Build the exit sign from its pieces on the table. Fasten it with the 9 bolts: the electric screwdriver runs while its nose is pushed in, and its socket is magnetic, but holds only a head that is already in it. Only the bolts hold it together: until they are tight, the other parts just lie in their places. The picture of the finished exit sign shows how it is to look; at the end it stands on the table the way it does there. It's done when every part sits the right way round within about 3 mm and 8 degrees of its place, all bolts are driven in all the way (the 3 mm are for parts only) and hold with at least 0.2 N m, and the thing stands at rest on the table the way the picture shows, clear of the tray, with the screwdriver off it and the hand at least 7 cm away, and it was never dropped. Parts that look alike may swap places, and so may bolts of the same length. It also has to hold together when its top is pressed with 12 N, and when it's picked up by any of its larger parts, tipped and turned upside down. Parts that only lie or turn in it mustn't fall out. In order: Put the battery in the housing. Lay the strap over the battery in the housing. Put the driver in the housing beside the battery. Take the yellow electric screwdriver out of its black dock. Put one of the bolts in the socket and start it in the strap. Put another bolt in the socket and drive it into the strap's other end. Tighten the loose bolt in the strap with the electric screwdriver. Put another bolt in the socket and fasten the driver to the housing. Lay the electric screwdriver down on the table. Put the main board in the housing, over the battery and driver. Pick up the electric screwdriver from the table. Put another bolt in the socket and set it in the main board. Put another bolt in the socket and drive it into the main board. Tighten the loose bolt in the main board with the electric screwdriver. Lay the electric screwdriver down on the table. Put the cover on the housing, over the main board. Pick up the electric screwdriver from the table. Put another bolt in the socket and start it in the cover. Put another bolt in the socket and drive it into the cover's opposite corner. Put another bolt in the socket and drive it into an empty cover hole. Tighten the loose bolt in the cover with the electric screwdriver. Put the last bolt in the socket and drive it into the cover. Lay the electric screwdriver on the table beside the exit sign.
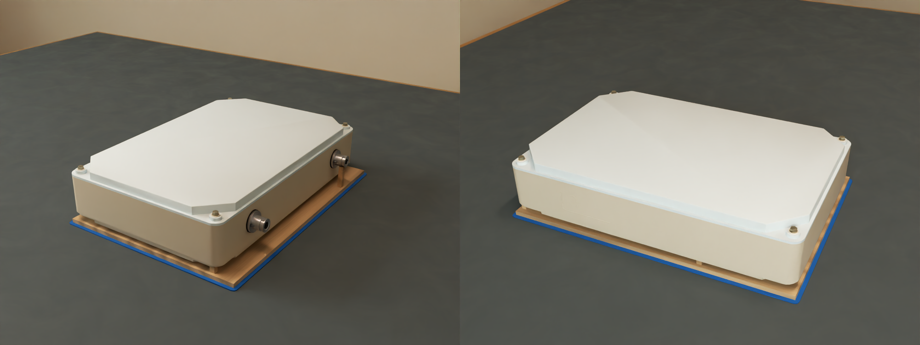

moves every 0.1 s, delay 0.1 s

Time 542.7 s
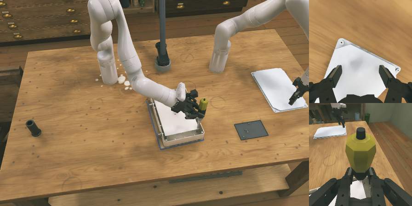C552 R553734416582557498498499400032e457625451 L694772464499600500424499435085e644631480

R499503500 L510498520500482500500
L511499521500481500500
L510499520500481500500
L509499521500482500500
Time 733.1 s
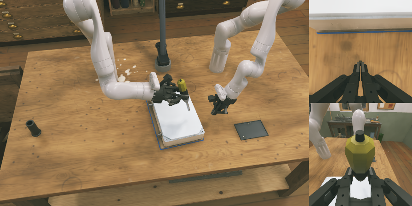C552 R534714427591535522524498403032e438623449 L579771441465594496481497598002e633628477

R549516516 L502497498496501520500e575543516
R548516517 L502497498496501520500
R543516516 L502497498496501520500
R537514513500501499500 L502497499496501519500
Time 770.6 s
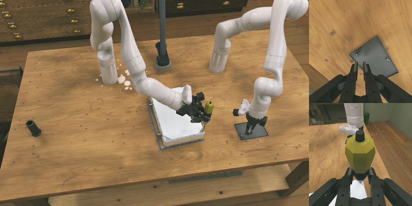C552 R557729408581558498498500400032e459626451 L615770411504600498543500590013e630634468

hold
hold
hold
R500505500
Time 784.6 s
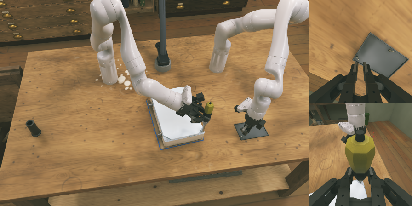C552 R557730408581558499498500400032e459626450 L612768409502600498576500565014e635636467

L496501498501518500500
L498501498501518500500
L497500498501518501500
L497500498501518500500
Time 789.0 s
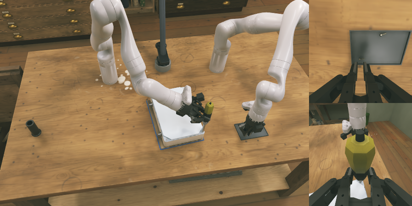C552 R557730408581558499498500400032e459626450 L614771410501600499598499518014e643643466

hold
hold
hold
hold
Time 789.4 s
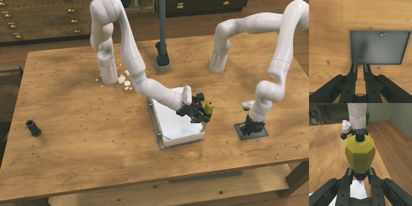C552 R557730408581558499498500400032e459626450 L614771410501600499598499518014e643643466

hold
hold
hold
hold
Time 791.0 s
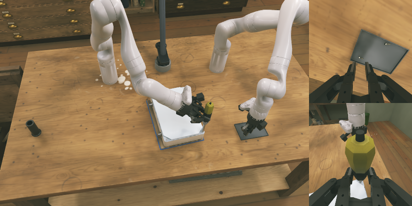C552 R557730408581558499498500400032e459626450 L615769410501600499583500556024e639638467

L500499500500482500500
L501499501500482499500
L501498500499482499500
L501499502500482500500
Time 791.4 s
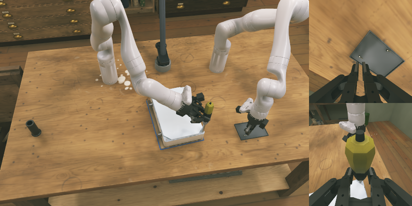C552 R557730408581558499498500400032e459626450 L615768410502600499565499576009e635636467

L501499502500482500500
L501500501500482499500
L500499500499482499500
L501499501500481500500
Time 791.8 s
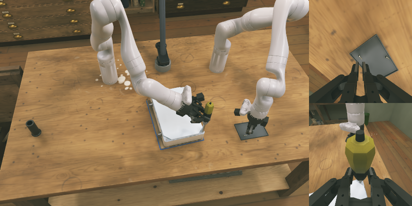C552 R557730408581558499498500400032e459626450 L616768410503600500542499591009e631634468

L502498502500482500500
L500499501500482499500
L501500501500482499500
L501501501500482500500
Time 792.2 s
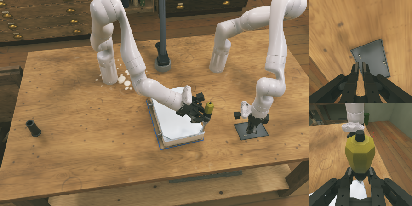C552 R557730408581558499498500400032e459626450 L617768410504600500515499599009e628633468

L502501501500482500500
L500506500500486499500
L500511500500492499500
L500510501500497500500
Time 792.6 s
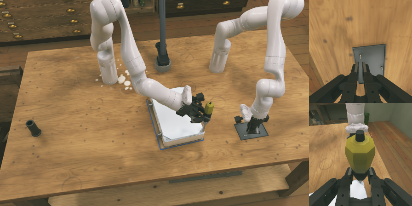C552 R557730408581558499498500400032e459626450 L617769411505600501492499600009e624632467

hold
hold
hold
hold
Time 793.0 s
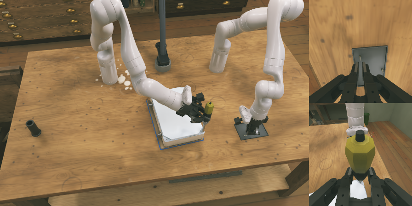C552 R557730408581558499498500400032e459626450 L618771411504600501491499600009e624633465

hold
hold
hold
hold
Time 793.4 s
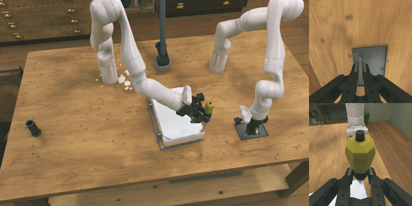C552 R557730408581558499498500400032e459626450 L618771411504600501491499600009e624633465

hold
hold
hold
hold
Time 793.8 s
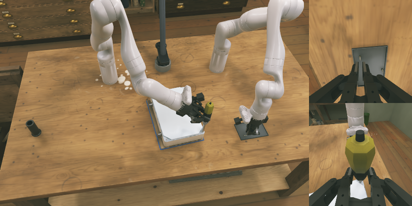C552 R557730408581558499498500400032e459626450 L618771411504600501491499600009e624633465

hold
hold
hold
hold
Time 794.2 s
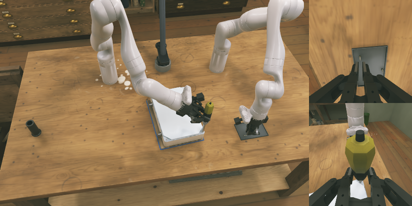C552 R557730408581558499498500400032e459626450 L618771411504600501491499600009e624633465

L500501500
L500506500500499500500
L501510500500498500500
L501511500
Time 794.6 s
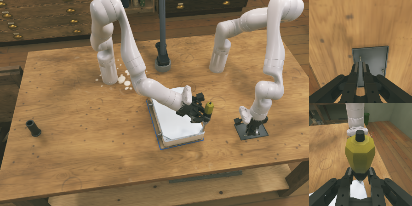C552 R557730408581558499498500400032e459626450 L618772411504600501490499600009e624634465

L501508500
L500507500
L500505500
L500503500
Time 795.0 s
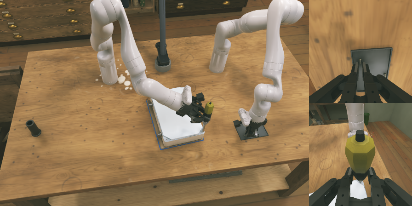C552 R557730408581558499498500400032e459626450 L618776411504600501489499599009e625636463

L500502500
hold
hold
L499500500500500501491
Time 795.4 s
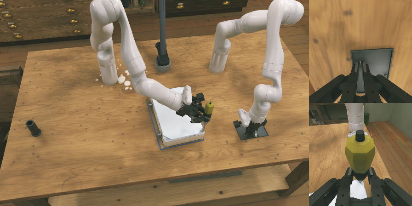C552 R557730408581558499498500400032e459626450 L618777411504600501489499599009e625637462

hold
L500500500500500500500
hold
hold
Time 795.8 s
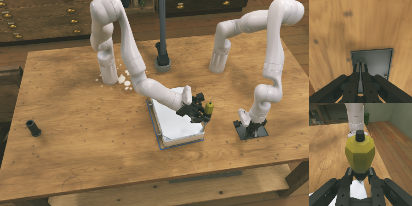C552 R557730408581558499498500400032e459626450 L618777411504600501489499599002e625637462

hold
hold
hold
hold
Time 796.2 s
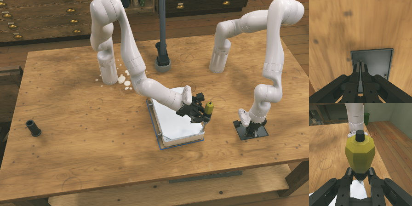C552 R557730408581558499498500400032e459626450 L618777411504600501489499599002e625637462

hold
hold
hold
hold
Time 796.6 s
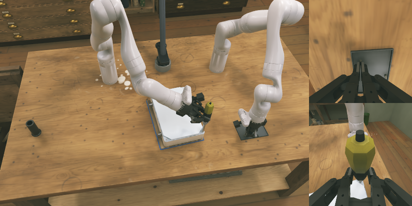C552 R557730408581558499498500400032e459626450 L618777411504600501489499599002e625637462

hold
L500500500500500500514
L500501500
hold
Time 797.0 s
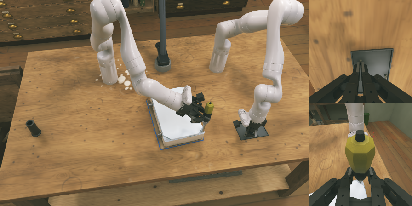C552 R557730408581558499498500400032e459626450 L618777411504600501489499599003e625637462

L500502500500500500496
hold
L500503500500500500480
hold
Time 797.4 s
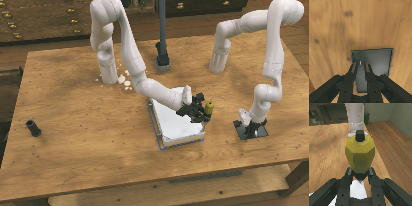C552 R557730408581558499498500400032e459626450 L618776410504600501489500599015e625636463

hold
hold
hold
hold
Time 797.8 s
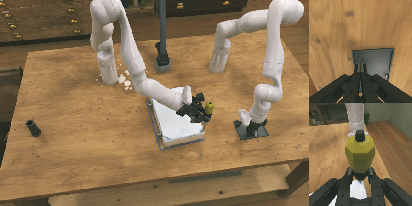C552 R557730408581558499498500400032e459626450 L618776410504600500489500599000e625636463

hold
hold
hold
hold
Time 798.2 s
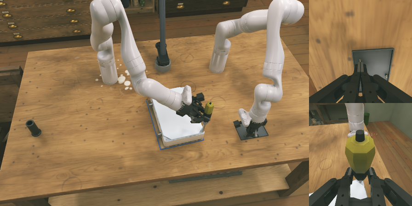C552 R557730408581558499498500400032e459626450 L618776410504600500489500599000e625636463

hold
hold
hold
hold
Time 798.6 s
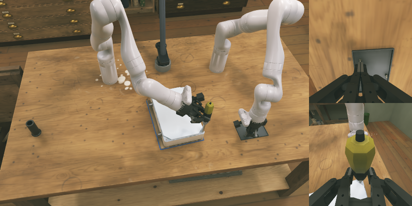C552 R557730408581558499498500400032e459626450 L618776410504600500489500599000e625636463

L500504502501500500514
L500504502501500500507
hold
hold
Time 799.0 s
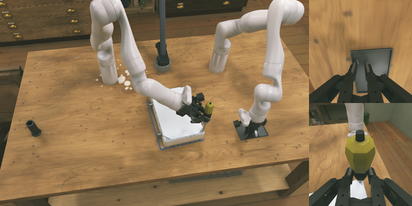C552 R557730408581558499498500400032e459626450 L618776411504600501489500599019e625636463

hold
hold
L500502501
L500497501
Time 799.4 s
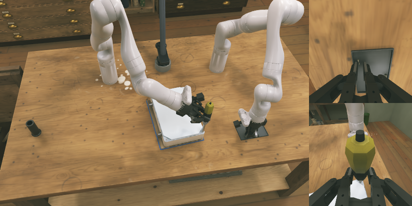C552 R557730408581558499498500400032e459626450 L618776410504600501489500599013e625636463

L500490501
L500482499
L499478498
L499489499
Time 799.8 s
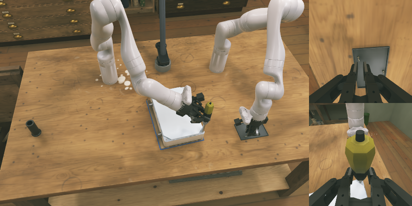C552 R557730408581558499498500400032e459626450 L618771411504600501489499599013e625634465

L500502499
L500508501
hold
hold
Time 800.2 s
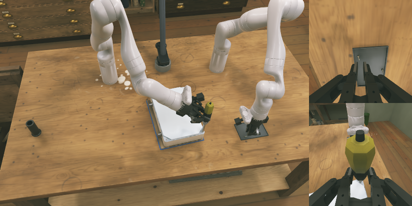C552 R557730408581558499498500400032e459626450 L618771410504600501489499599013e625634465

hold
hold
hold
hold
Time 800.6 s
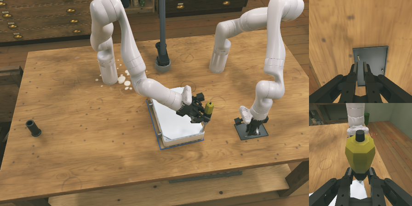C552 R557730408581558499498500400032e459626450 L618771410504600501489499599013e624634465

hold
hold
hold
hold
